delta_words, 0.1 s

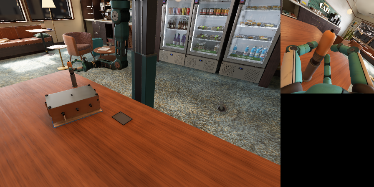R -573 443 1208, -98 2 -20, -20 3 98, 36, tips 0 -39 152, 17 10 148, -18 11 149. Base. Camera 616, 0 50 87, 100 -1 0

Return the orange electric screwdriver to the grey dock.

R right 0 tipaway 0 open 4t500499499i502501500m497502500 B500500500
